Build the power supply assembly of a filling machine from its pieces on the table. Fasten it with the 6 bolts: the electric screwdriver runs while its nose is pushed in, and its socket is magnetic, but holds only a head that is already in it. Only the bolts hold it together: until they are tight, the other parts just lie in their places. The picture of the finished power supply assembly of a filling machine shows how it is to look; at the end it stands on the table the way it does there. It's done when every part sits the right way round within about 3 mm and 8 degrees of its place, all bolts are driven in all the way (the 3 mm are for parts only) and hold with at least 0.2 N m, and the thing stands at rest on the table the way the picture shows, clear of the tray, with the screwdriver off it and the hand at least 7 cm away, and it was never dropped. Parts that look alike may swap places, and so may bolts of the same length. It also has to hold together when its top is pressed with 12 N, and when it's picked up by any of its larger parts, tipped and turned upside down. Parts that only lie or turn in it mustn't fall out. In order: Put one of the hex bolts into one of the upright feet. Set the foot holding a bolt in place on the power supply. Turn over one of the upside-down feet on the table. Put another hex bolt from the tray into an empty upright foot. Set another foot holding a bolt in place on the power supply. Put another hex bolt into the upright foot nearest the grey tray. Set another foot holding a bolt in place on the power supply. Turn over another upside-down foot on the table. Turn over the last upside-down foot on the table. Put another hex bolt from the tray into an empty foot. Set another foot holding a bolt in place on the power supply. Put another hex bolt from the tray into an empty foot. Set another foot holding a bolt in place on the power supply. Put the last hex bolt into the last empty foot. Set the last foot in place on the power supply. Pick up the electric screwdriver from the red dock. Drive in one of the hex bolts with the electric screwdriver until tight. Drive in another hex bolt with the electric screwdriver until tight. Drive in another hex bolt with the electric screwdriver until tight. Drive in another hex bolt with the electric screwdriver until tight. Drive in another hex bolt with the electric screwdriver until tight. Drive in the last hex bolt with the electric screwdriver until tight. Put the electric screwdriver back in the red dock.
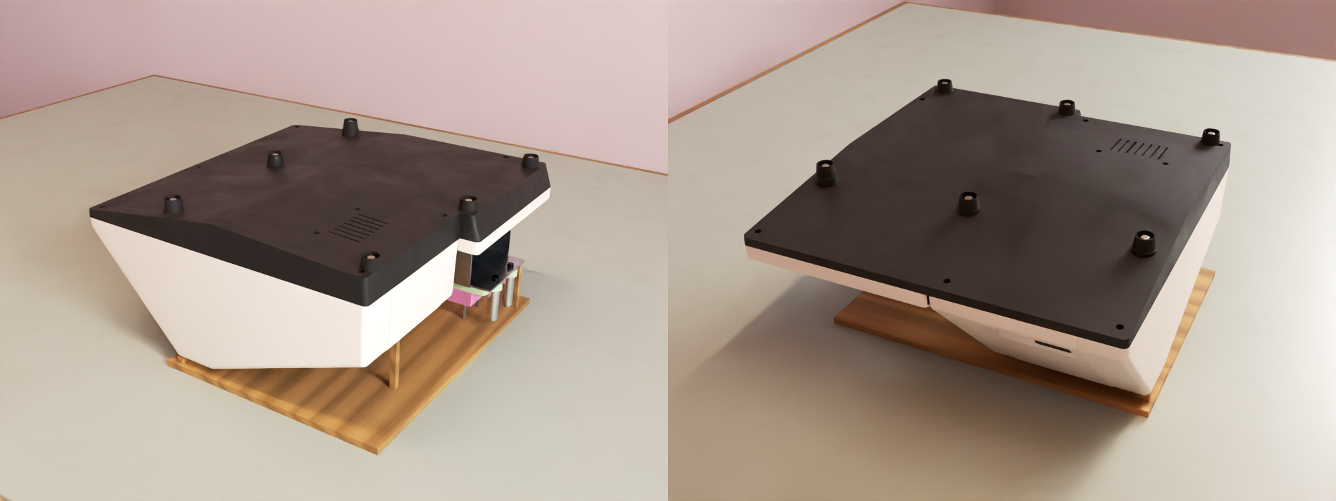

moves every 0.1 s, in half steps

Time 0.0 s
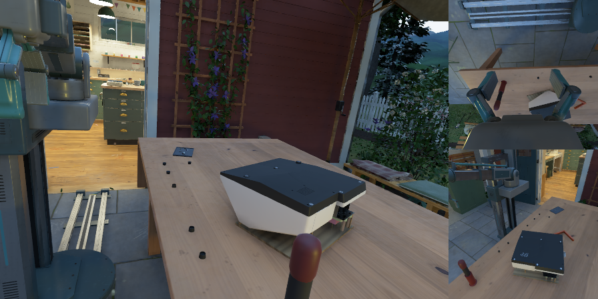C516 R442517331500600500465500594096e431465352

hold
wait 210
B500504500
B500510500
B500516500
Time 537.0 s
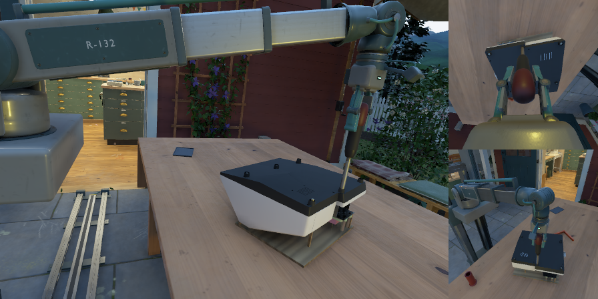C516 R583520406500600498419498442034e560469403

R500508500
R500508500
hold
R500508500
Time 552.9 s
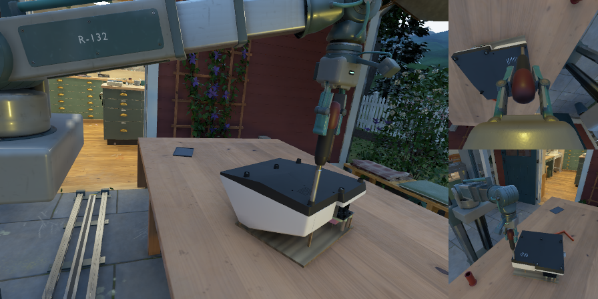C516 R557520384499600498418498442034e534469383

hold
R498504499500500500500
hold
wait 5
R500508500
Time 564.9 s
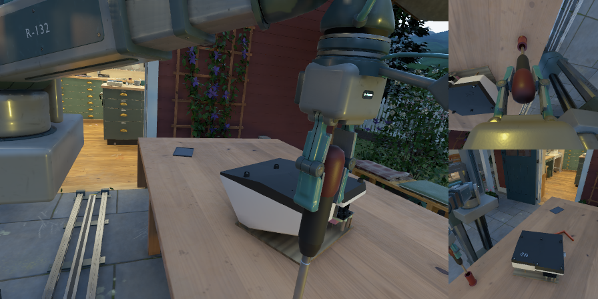C516 R532529318500600500418500442034e510477327

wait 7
R499502502
R498512503
R500530504
R501550503
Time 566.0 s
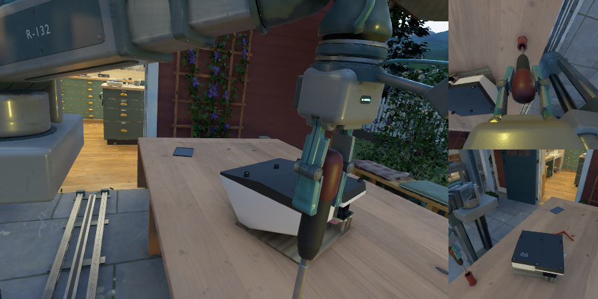C516 R532531318500600500418500442034e509479327

R499566502
R499576502
R499576502
R501572503
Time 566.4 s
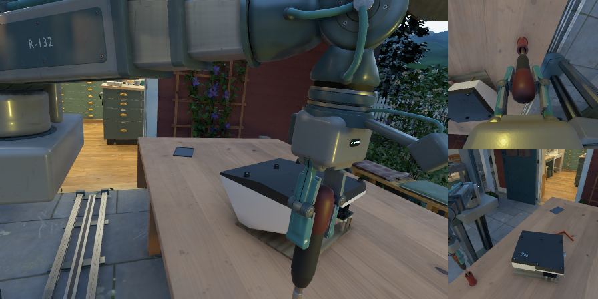C516 R532541319499600500418500442034e509488328

R501564503
R500554500
R498546499
R498536499
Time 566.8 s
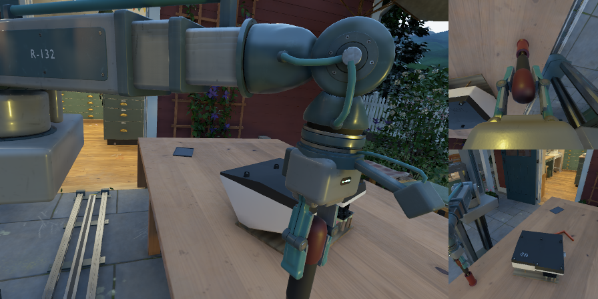C516 R532552319500600500418500442034e509496328

R500528500
R500518500
R500512500
hold
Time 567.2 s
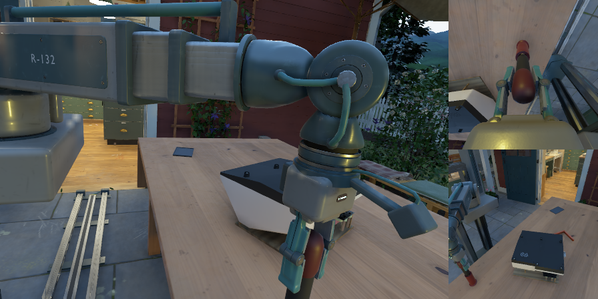C516 R532556319500600500418500442034e509499328

hold
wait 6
R500500500
R500502500
R500504500
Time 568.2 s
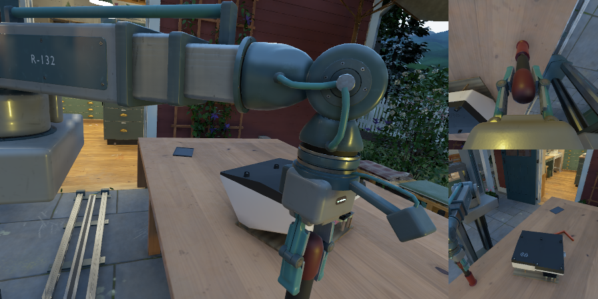C516 R532556319500600500418500442034e509500328

R500506500
R500506500
R500506500
R500506500
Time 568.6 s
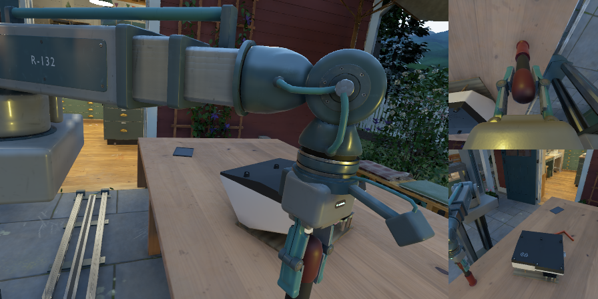C516 R532558319500600500418500442034e509501328

R498506499
hold
hold
R500504500500500500500
hold
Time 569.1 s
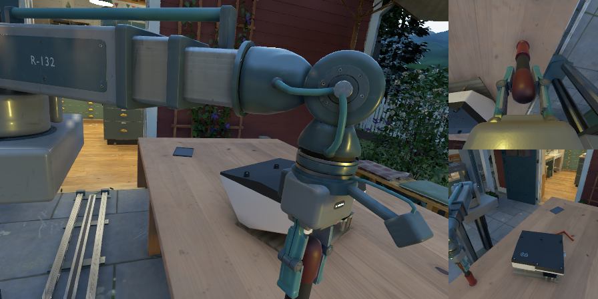C516 R532558319500600500418500442034e509501328

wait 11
R500500500
R500498500500500500526
hold
hold
hold
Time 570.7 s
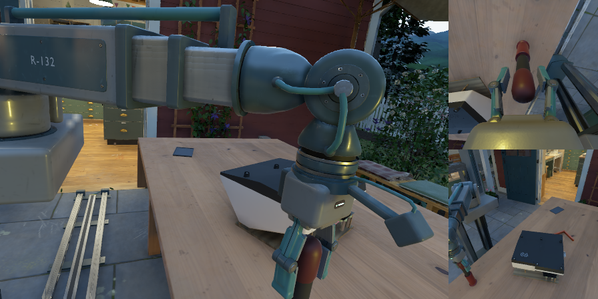C516 R532557319500600500418500442060e509501328

hold
hold
R500498500
R500488500
R500476500
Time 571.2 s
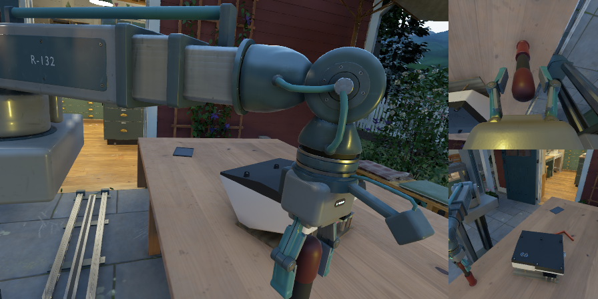C516 R532557319500600500418500442060e509500328

R499458497
R499442497
R501428498
R500420500
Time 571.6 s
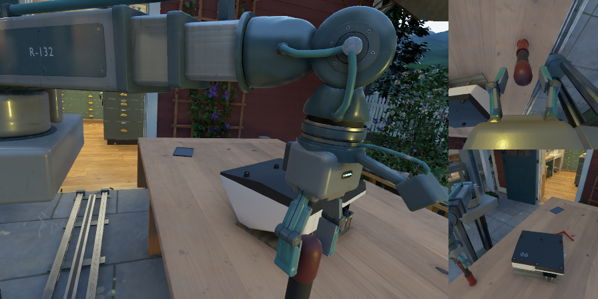C516 R532547319500600500418500442060e509494328

R500422500
R500428500
R499440502
R499452502
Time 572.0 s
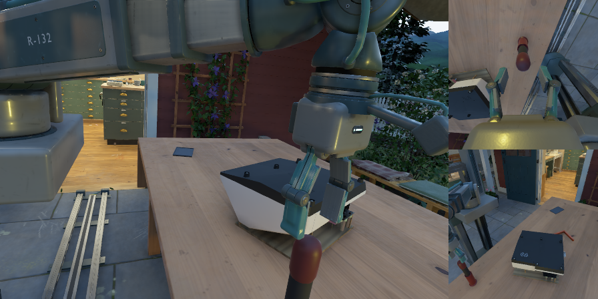C516 R532536319500600500418500442060e509484328

R499466502
R500478500
R500488500
hold
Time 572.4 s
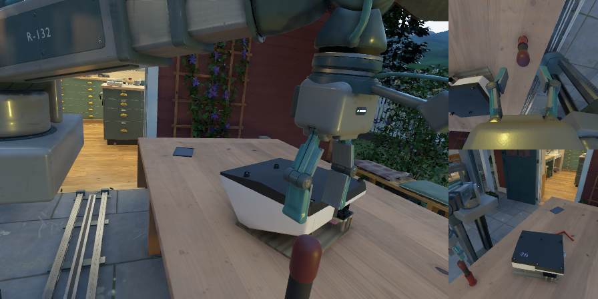C516 R532533319500600500418500442060e509480328

R500498500
hold
hold
hold
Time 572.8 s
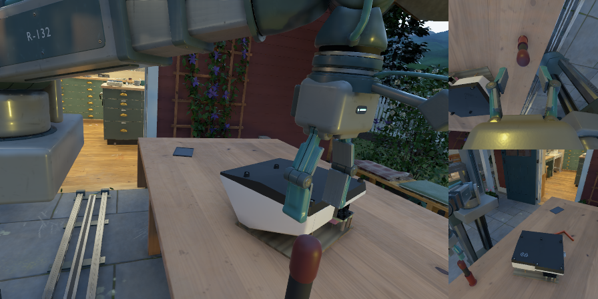C516 R532532319500600500418500442060e509480328

hold
hold
hold
hold
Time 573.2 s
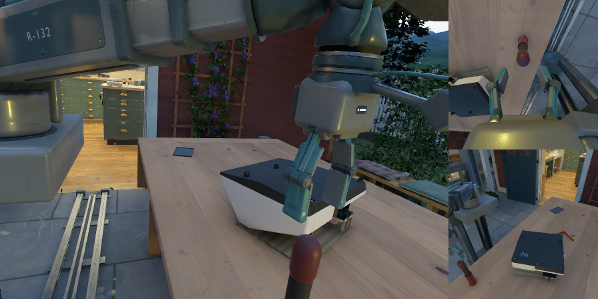C516 R532532319500600500418500442060e509480328

done
